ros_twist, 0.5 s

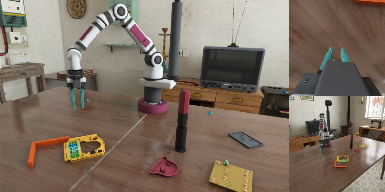R 325 -261 86, 1 1 -100, 68 -73 0, 27. Camera 1018 343 416, -89 -34 -30, -37 93 2

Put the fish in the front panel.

twist: {linear: {x: -0.200, y: -0.123, z: 0.010}, angular: {x: 0.01, y: 0.00, z: -0.03}}
gripper: {position: 0.027}
